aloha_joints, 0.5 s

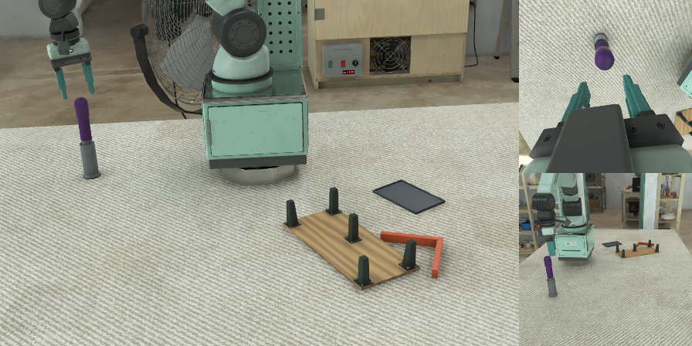R joints 77 25 -14 115 9 44 64, 10 -439 248, 0 6 -100, -32 94 6, 56. Camera 1819 -7 840, -91 0 -42, 3 100 -4
[1.346, 0.445, -0.250, 2.014, 0.149, 0.765, 1.119, 0.59]

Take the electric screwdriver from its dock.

[1.402, 0.433, -0.263, 2.058, 0.178, 0.672, 1.059, 0.59]
